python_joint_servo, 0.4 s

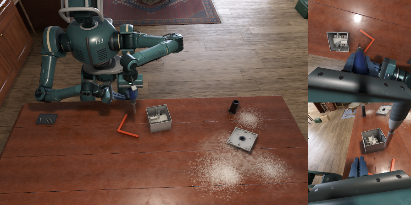R joints 56 10 -65 104 -102 61 -21, 342 175 177, -15 80 -58, 98 18 0, 3. L joints 119 53 -101 104 -70 98 51, 428 242 296, 0 -1 -100, -1 -100 1, 29. Torso joints 343. Base. Camera 1174 328 1121, -64 2 -77, 4 100 -1
right.servo_j([0.972, 0.181, -1.138, 1.821, -1.774, 1.062, -0.374])
right.gripper.move(0.003)
left.servo_j([2.084, 0.918, -1.759, 1.822, -1.215, 1.708, 0.886])
left.gripper.move(0.029)
torso.move(0.343)
base.move(0.000, 0.000, 0.000)

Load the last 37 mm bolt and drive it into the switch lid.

right.servo_j([0.972, 0.181, -1.138, 1.821, -1.774, 1.062, -0.375])
right.gripper.move(0.007)
left.servo_j([2.085, 0.918, -1.758, 1.823, -1.214, 1.709, 0.887])
left.gripper.move(0.000)
base.move(0.001, -0.064, 0.000)
